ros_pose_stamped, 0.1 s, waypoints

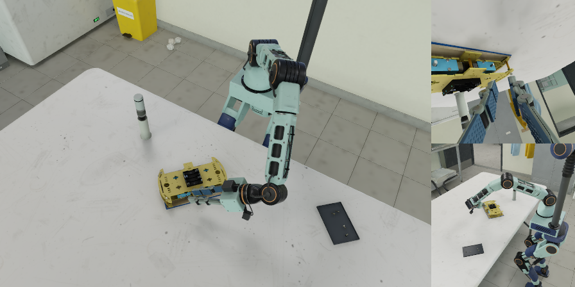R 618 70 853, 22 -83 -51, 97 20 9, 22. Base. Camera 1087 396 1830, -55 -31 -77, -52 85 3
pose: {position: {x: 0.6177, y: 0.0696, z: 0.8525}, orientation: {x: 0.565, y: 0.660, z: -0.282, w: 0.408}}
gripper: {position: 0.0223}
base: {forward: 0.0000, left: 0.0000, turn_left: 0.000}

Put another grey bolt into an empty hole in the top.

pose: {position: {x: 0.5614, y: 0.1993, z: 0.8425}, orientation: {x: 0.661, y: 0.653, z: -0.185, w: 0.318}}
gripper: {position: 0.0222}
base: {forward: 0.0000, left: -0.0001, turn_left: 0.000}
